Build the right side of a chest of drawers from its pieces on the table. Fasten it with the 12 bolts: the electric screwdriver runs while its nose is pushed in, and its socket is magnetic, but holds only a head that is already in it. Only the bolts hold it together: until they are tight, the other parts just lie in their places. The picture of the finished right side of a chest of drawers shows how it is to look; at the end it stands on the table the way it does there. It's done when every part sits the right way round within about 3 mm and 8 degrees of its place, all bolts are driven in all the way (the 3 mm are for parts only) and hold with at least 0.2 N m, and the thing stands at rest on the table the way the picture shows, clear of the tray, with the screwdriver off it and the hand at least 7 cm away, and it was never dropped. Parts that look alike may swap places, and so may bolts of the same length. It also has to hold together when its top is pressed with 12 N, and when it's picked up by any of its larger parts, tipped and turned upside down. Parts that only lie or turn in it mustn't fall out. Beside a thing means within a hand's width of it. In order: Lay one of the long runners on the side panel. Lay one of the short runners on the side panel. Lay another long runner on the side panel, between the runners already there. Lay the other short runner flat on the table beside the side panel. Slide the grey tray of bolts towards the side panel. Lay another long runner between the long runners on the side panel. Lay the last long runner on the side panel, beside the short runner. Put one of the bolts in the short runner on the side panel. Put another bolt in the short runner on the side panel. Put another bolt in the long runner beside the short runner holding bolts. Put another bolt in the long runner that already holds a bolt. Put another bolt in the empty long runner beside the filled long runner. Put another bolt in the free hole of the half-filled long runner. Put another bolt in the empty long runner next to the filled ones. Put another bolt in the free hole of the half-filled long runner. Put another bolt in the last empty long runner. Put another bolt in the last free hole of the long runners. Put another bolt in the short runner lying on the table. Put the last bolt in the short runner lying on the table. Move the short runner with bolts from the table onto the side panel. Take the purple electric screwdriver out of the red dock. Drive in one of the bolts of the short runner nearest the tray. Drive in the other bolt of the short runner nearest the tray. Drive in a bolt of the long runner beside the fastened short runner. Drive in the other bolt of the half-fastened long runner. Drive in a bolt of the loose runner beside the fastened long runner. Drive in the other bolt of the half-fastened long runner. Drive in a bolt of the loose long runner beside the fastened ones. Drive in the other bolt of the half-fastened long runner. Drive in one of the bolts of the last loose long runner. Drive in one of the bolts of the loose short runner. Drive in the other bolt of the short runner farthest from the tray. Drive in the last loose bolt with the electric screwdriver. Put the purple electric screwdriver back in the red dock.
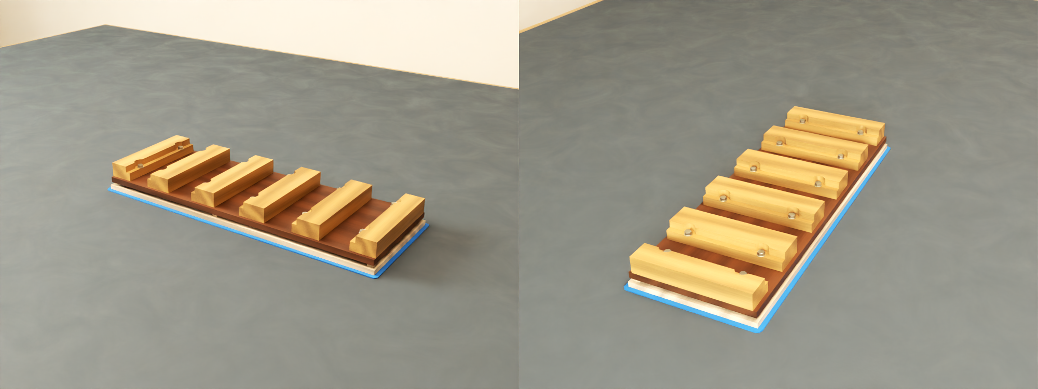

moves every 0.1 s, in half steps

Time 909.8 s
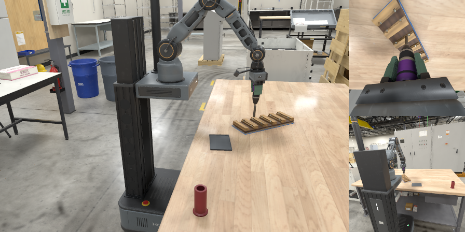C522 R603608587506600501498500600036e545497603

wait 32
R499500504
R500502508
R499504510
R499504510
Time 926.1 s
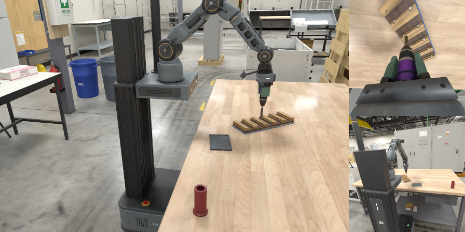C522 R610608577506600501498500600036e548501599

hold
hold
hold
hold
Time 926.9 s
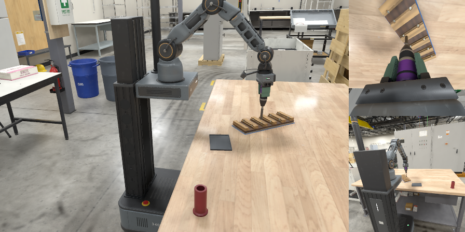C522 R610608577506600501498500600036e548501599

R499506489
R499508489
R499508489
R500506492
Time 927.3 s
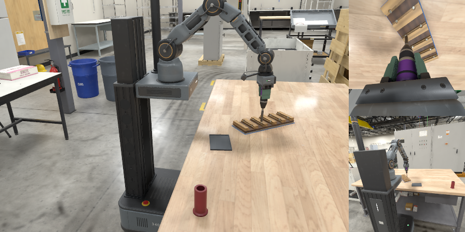C522 R610610574506600501498499600036e549503597

R499506496
R501504498
R500502500
R500500500
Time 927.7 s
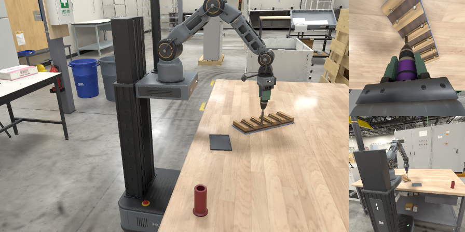C522 R610611574506600501498500600036e549504597

hold
R498502499
hold
hold
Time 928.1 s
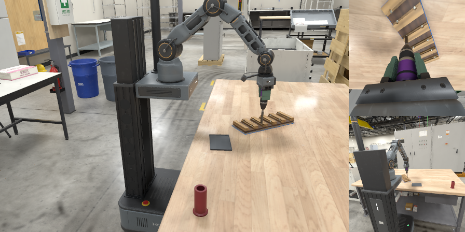C522 R610611574506600501498500600036e549504597

hold
hold
hold
hold
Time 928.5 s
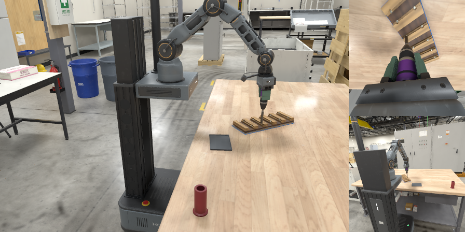C522 R610611574506600501498500600036e549504597

hold
hold
hold
hold
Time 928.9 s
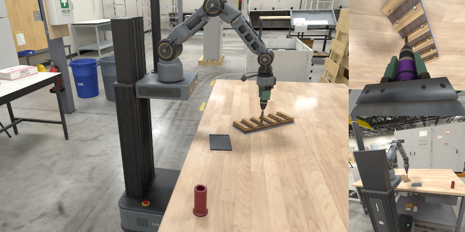C522 R610611574506600501498500600036e549504597

hold
hold
hold
hold
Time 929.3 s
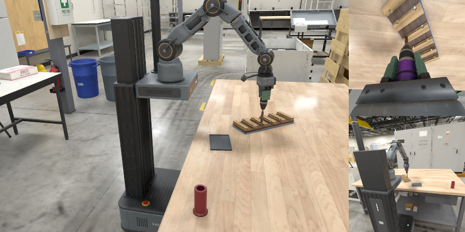C522 R610611574506600501498500600036e549504597

hold
R500504500
R500506500
hold
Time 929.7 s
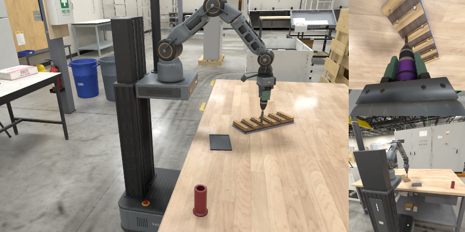C522 R610612574506600501498500600036e549504597

R502506501
hold
R500506500
R500506500
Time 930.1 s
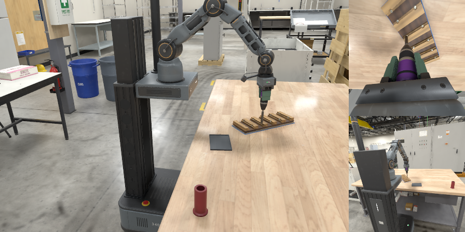C522 R610612574506600500498500600036e550504597

R499506502
hold
R502506501
R502506501
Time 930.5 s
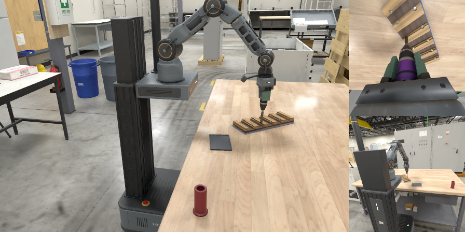C522 R609612574505600500498500600036e550504597

hold
hold
R502506501
hold
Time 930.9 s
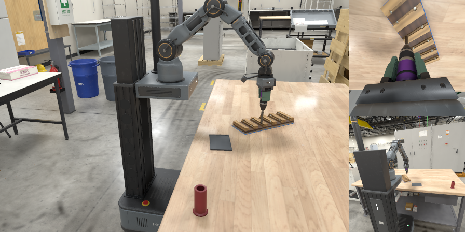C522 R610613574505600500498500600036e550504596

hold
R502506501
hold
R502506501
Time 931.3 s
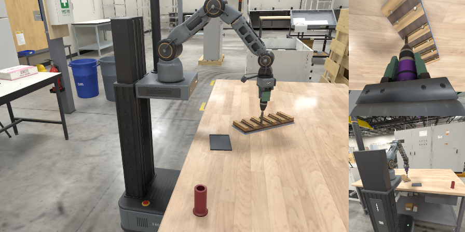C522 R610613574505600500498500600036e550505596

hold
R502506501
R502508501
hold
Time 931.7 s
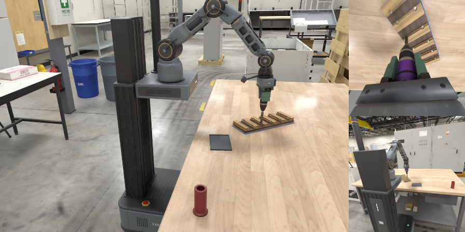C522 R610613574505600500498500600036e550505596

hold
hold
hold
hold
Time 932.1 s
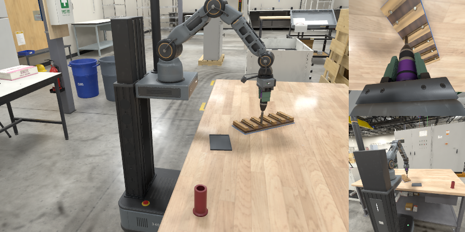C522 R610613574505600500498500600036e550505596

hold
R502508501
hold
hold
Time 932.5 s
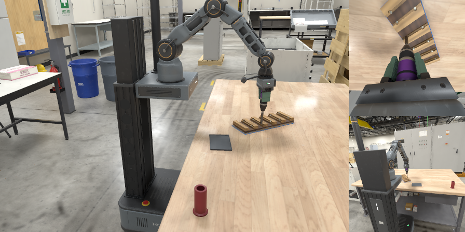C522 R610614574505600500498500600036e551505596

hold
hold
hold
R502508501
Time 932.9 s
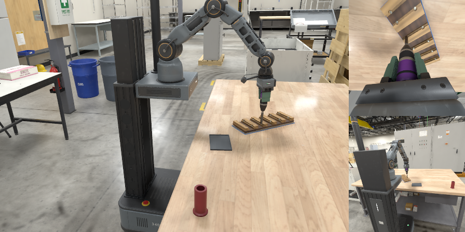C522 R610614574505600500498500600036e551505596

hold
hold
hold
hold
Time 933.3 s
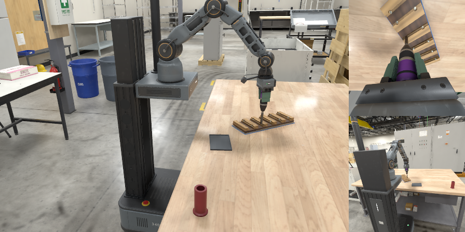C522 R610614574505600500498500600036e551505596

hold
R502508501
hold
hold
